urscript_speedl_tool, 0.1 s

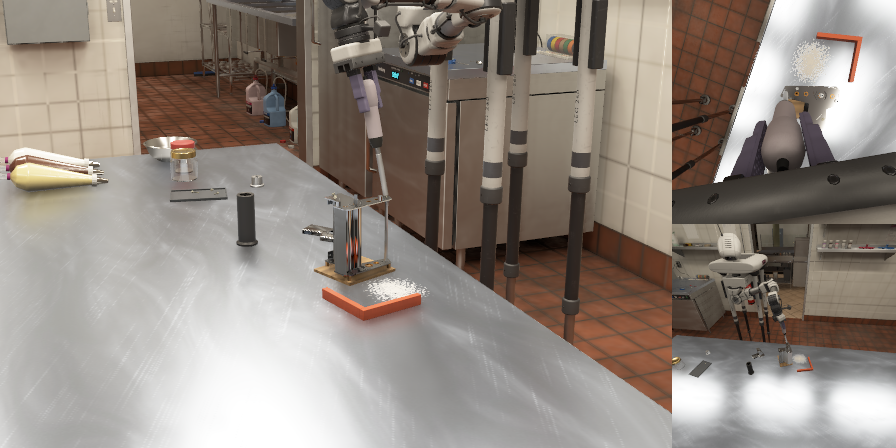R 65 312 1768, 24 96 -16, -58 1 -82, 35. Base. Camera 648, 0 30 95, 100 1 0

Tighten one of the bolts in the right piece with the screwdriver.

speedl(in_tool([0.000, 0.000, 0.000, 0.00, 0.00, 0.00]), a=5)
rq_move(254)
set_base([0.000, 0.000, 0.00])
